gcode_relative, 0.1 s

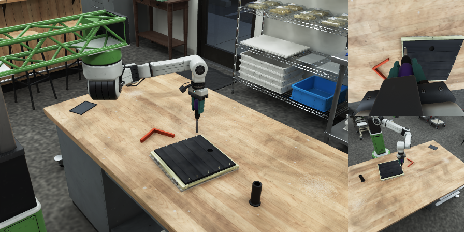R 853 52 199, 0 0 -100, 0 -100 0, 35. Base. Camera -260 -1133 1077, 55 68 -49, 77 -63 -1

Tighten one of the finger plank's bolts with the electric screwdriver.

G91 G1 X0.3 Y1.1 Z-2.8 A0.0 B0.0 C0.0 S0.0
